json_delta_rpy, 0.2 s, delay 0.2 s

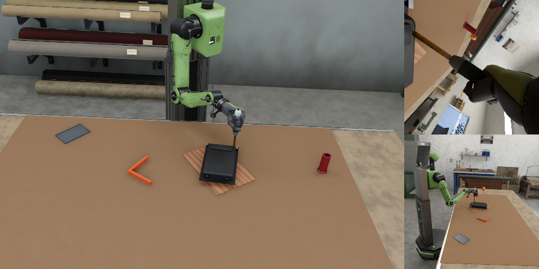R 640 -272 992, 76 -64 -5, 64 76 -4, 0, tips 35 63 103, 20 37 68, 5 37 68, -9 34 62. Base. Camera 1589 -1229 1953, -62 50 -60, 60 80 4

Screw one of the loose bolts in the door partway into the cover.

{"arm": {"position": {"x": 0.6, "y": -0.8, "z": -0.5}}}
